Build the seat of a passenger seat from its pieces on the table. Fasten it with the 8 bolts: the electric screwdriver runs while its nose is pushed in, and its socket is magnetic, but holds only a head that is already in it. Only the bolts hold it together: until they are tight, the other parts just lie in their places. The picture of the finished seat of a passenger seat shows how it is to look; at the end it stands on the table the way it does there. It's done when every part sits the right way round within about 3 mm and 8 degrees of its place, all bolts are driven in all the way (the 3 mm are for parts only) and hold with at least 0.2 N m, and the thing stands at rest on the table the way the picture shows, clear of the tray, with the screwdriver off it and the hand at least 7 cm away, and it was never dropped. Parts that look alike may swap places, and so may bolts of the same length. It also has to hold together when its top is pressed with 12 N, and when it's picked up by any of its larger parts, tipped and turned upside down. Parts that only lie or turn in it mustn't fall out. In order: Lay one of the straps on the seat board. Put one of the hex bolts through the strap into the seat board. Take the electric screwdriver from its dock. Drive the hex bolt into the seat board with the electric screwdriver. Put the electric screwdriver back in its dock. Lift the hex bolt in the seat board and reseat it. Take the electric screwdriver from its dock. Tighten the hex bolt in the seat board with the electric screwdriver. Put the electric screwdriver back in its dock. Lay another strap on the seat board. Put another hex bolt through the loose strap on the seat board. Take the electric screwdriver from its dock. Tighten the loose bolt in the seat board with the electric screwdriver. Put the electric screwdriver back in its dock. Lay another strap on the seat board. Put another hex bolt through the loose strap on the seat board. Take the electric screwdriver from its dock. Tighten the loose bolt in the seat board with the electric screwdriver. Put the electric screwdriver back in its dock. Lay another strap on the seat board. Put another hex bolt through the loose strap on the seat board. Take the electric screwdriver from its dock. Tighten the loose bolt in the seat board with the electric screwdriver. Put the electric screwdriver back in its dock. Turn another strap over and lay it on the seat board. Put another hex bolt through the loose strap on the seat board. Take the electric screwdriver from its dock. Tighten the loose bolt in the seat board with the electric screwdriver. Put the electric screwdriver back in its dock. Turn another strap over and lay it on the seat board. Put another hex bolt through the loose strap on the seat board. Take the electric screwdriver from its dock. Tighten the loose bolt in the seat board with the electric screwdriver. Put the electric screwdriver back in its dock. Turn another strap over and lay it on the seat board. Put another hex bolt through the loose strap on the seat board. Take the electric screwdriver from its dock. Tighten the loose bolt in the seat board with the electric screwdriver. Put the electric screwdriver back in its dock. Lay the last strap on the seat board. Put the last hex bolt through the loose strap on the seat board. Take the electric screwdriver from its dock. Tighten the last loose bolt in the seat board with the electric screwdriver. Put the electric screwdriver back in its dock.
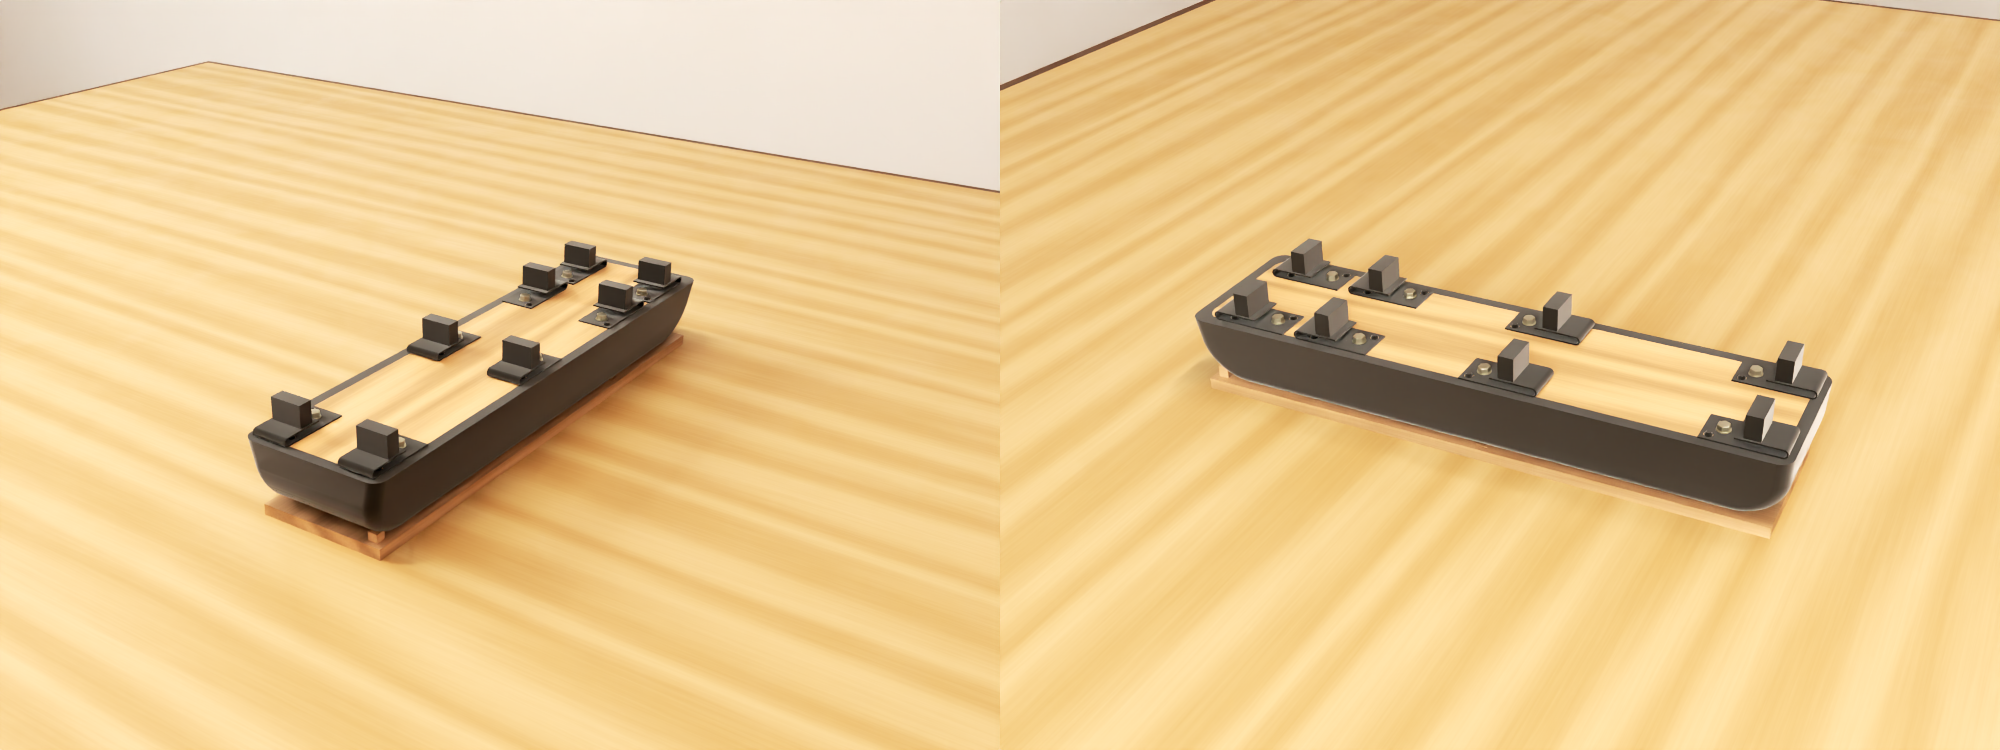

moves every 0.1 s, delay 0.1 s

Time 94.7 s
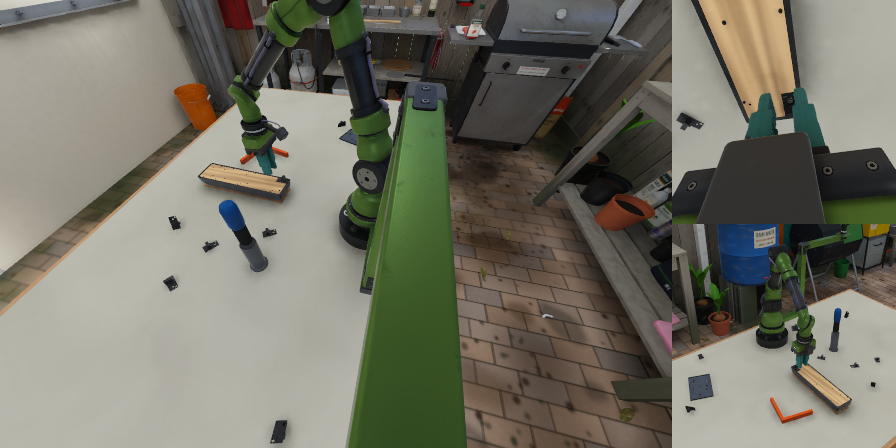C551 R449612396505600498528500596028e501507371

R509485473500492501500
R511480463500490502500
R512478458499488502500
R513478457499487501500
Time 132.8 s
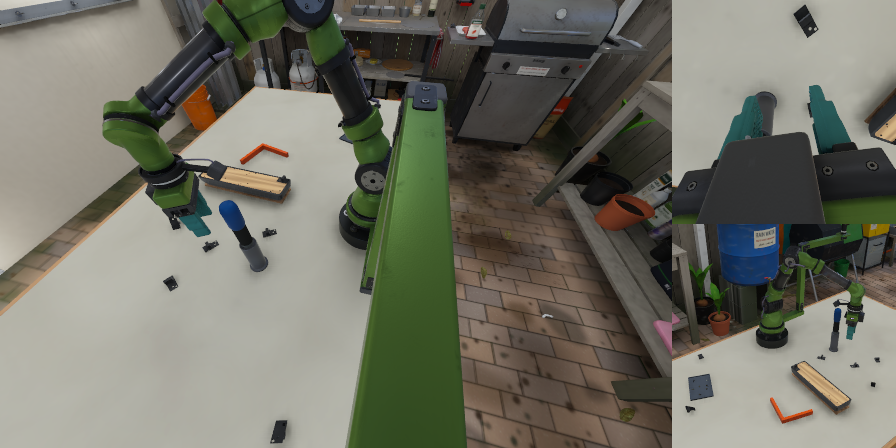C551 R425599334501600500474501596050e489510363

R489505551500512500494
R495507552500512499494
R502508552501512499494
R509509551501512499494
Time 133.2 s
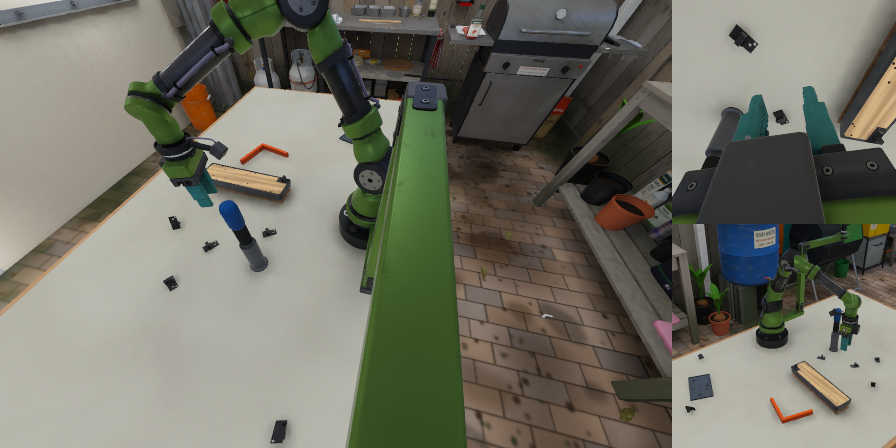C551 R420601359502600499493501600035e489511371

R519508548500512499494
R526508544500512499494
R531509540501512499494
R534510537501511499494e519494506
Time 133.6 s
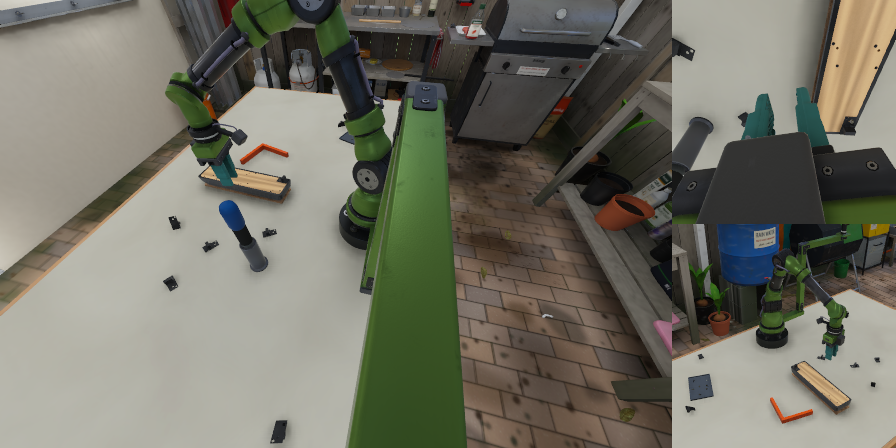C551 R428605377503600499509501600026e494510374

R532509532500509499494
R528508527500507499494
R522506521501506499500
R518506516501505499500
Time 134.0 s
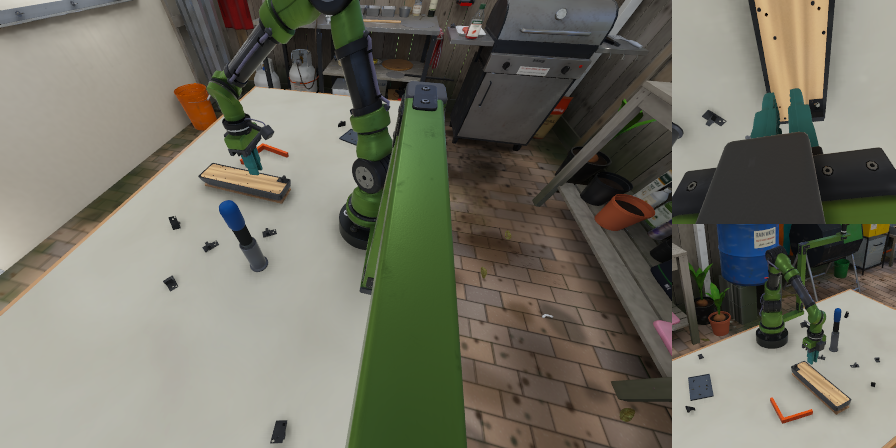C551 R441609391504600498523501597014e501508375

R515507513500504500500
R513507511500503500500
R508507507
R503506503500501499500
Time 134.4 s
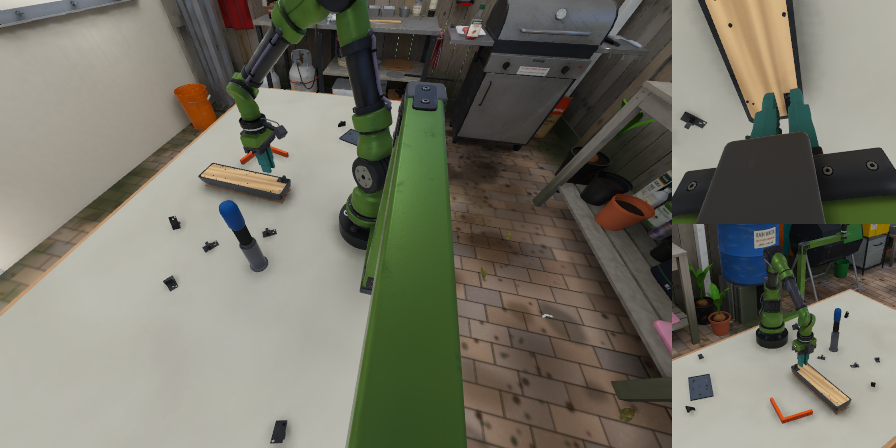C551 R448611397505600499529500596014e504507376

R500504501
hold
hold
hold
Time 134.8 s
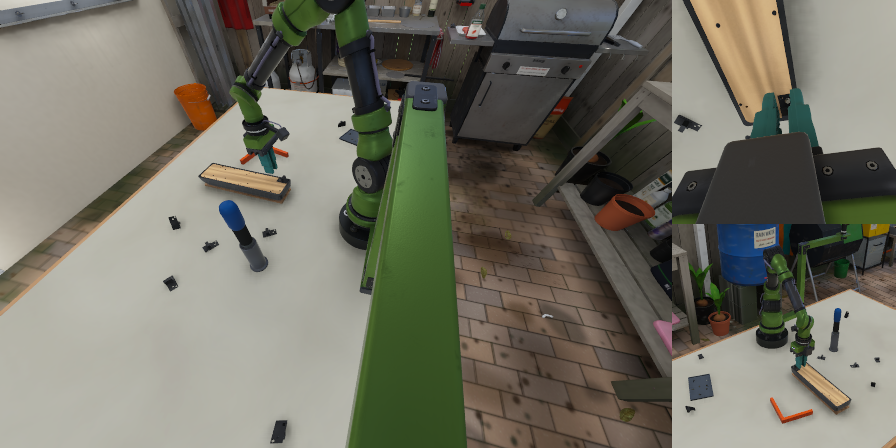C551 R449613398505600499530500595014e503508377

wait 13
R501501500500499500500
R501502499500497500500
R502504498500493500500
R503507497500489500500
R504509497500487499500
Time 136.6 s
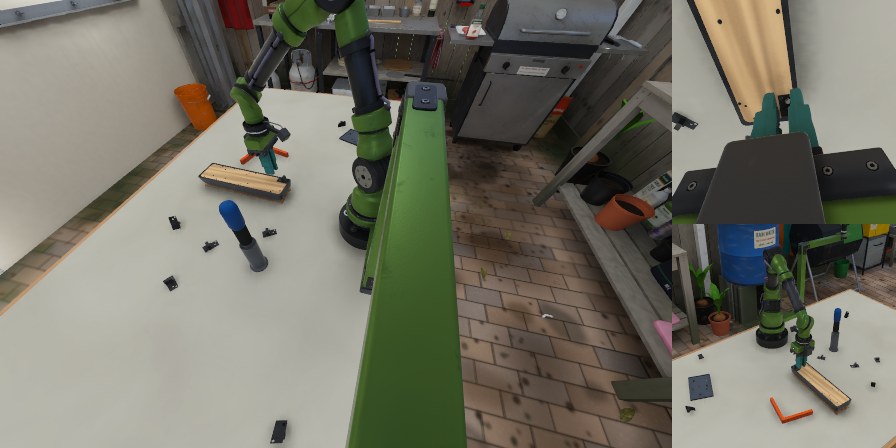C551 R449614397505600499525500597014e503508377

R504510497500487499500
R503509498500490499500
R502508499500494500500
R502507499500497500500
